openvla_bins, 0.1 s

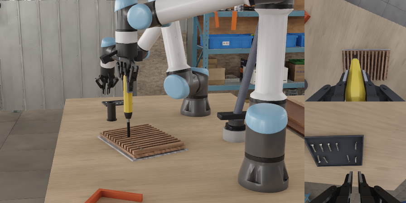R -250 -61 2312, -10 86 50, -94 7 -32, 12. L -88 -58 1499, 0 97 24, -49 -21 85, 29. Camera 539, 0 -97 -23

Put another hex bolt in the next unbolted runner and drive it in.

128 128 128 128 128 128 37 130 130 129 128 128 128 58
